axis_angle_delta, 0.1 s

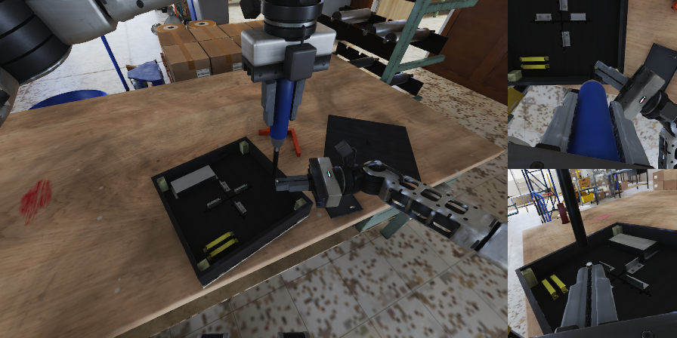R 421 -68 879, 0 99 -10, 100 0 0, 2. L 421 -49 1070, 0 0 -100, 34 -94 0, 31. Base. Head -1 48. Camera 119 -1 1272, 67 -1 -75, -1 -100 0

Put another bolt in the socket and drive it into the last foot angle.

right position: 0.0 0.0 0.0; gripper: 0.0
left position: 0.0 -0.2 -0.2; rotation: -0.71 0.47 -0.52 0.1; gripper: 0.0
base: 0.0 0.0 0.0
